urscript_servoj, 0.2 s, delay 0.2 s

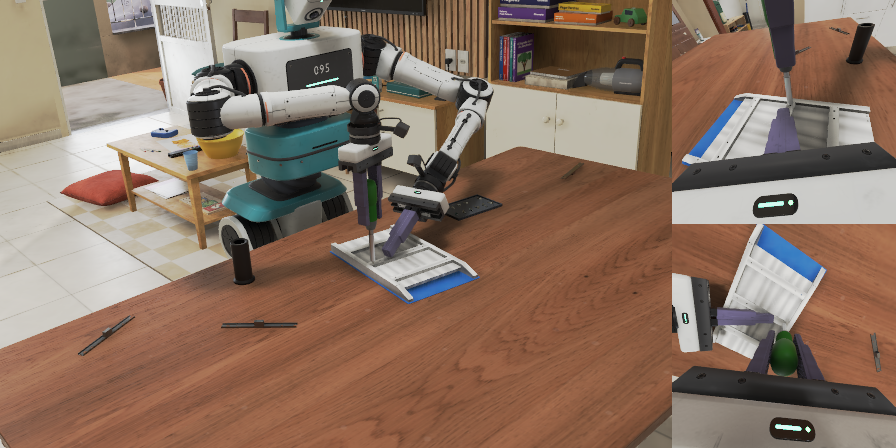R joints 94 36 -91 99 -87 91 -129, 467 -151 132, 1 0 -100, 21 -98 0, 35. L joints 67 29 -98 93 104 -13 140, 473 -106 39, 18 -86 -47, -98 -21 0, 0. Torso joints 305. Base. Camera 1553 -1097 722, -73 57 -39, 64 77 -7
servoj([1.6344, 0.6335, -1.5867, 1.7307, -1.5208, 1.5816, -2.2549]) # right
rq_move(186) # right
servoj([1.1758, 0.5100, -1.7187, 1.6308, 1.8207, -0.2338, 2.4492]) # left
rq_move(255) # left
set_torso([0.305])
set_base([0.000, 0.000, 0.0000])

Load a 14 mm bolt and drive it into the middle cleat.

servoj([1.6255, 0.6329, -1.5917, 1.7285, -1.5268, 1.5733, -2.2569]) # right
rq_move(255) # right
servoj([1.1745, 0.5093, -1.7167, 1.6290, 1.8225, -0.2358, 2.4471]) # left
set_base([0.000, 0.000, -0.0001])
